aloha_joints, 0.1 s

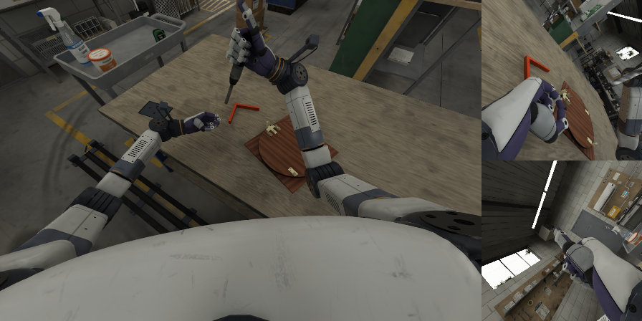R joints 34 11 -13 92 127 -58 19, 530 -35 423, -53 76 37, 84 43 33, 0, tips 68 94 80, 22 37 67, 6 32 59, -11 29 56, -27 36 68. L joints 36 27 -43 71 124 -54 7, 561 17 120, -46 -89 -6, -88 44 17, 0, tips 17 -40 105, 20 -52 108, 7 -45 66, -10 -41 59, -22 -41 53. Torso joints 673. Base. Camera 116 -9 607, 49 -6 -87, -13 -99 0
[0.628, 0.464, -0.758, 1.236, 2.172, -0.947, 0.121, 0.00, 0.017, -0.040, 0.105, 0.020, -0.052, 0.108, 0.007, -0.045, 0.066, -0.010, -0.041, 0.059, -0.022, -0.041, 0.053, 0.601, 0.200, -0.226, 1.597, 2.218, -1.020, 0.333, 0.00, 0.068, 0.094, 0.080, 0.022, 0.037, 0.067, 0.006, 0.032, 0.059, -0.011, 0.029, 0.056, -0.027, 0.036, 0.068, 0.673, 0.000, 0.000, 0.000]

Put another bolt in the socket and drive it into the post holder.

[0.627, 0.466, -0.759, 1.240, 2.170, -0.945, 0.124, 0.00, 0.018, -0.043, 0.104, 0.019, -0.050, 0.106, 0.007, -0.044, 0.066, -0.010, -0.041, 0.060, -0.021, -0.040, 0.054, 0.603, 0.201, -0.227, 1.598, 2.217, -1.021, 0.332, 0.00, 0.064, 0.096, 0.080, 0.022, 0.037, 0.063, 0.005, 0.036, 0.056, -0.012, 0.031, 0.053, -0.027, 0.037, 0.065, 0.673, 0.000, 0.000, 0.000]
